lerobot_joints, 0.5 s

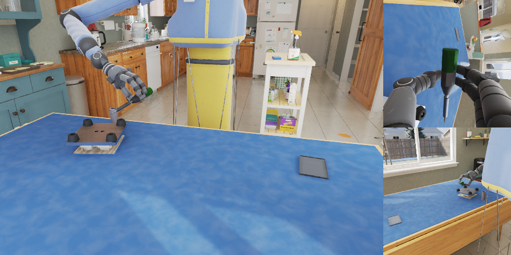R joints 52 60 -79 111 -24 9 68, 697 -109 213, 23 84 -49, 37 39 84, 25, tips 0 -22 174, 15 26 179, -15 26 179. Torso joints 856. Base. Camera 1701 439 522, -88 -28 -38, -30 95 0
{"j1.pos": 52.3, "j2.pos": 59.7, "j3.pos": -79.0, "j4.pos": 111.2, "j5.pos": -24.3, "j6.pos": 9.2, "j7.pos": 68.4, "grip.pos": 16, "thumb_x.pos": 0.0, "thumb_y.pos": -21.7, "thumb_z.pos": 174.3, "index_x.pos": 15.2, "index_y.pos": 25.7, "index_z.pos": 178.6, "middle_x.pos": -15.2, "middle_y.pos": 25.5, "middle_z.pos": 178.5, "t1.pos": 856.5, "forward.pos": 0.0, "left.pos": 0.0, "turn_left.pos": 0.0}

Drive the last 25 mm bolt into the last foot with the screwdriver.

{"j1.pos": 40.6, "j2.pos": 65.0, "j3.pos": -73.0, "j4.pos": 114.2, "j5.pos": -9.5, "j6.pos": 10.7, "j7.pos": 93.6, "grip.pos": 7, "thumb_x.pos": 0.0, "thumb_y.pos": 7.0, "thumb_z.pos": 159.5, "index_x.pos": 15.2, "index_y.pos": 0.5, "index_z.pos": 169.5, "middle_x.pos": -15.2, "middle_y.pos": 2.2, "middle_z.pos": 170.2, "t1.pos": 856.5, "forward.pos": 0.0, "left.pos": 0.1, "turn_left.pos": 0.0}
